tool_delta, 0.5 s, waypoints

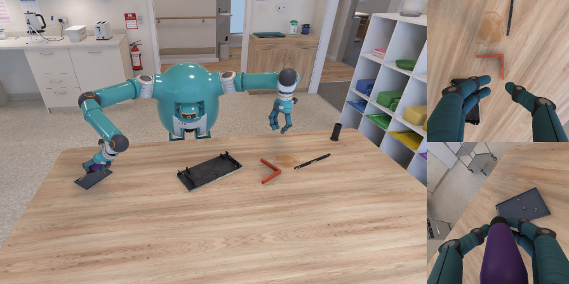R -535 714 871, -71 69 18, 59 43 69, 24, tips 0 -20 144, 12 22 146, -12 21 146. L 293 565 969, 0 100 0, 53 0 -85, 24, tips 0 21 145, 12 -20 147, -12 -20 147. Base. Camera 1586, 0 55 84, 100 0 0

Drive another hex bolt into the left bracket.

R458532502518535457485t500527486i500476490m500478492 L500500498500500500501t500501500i500500500m500499500 B500500500
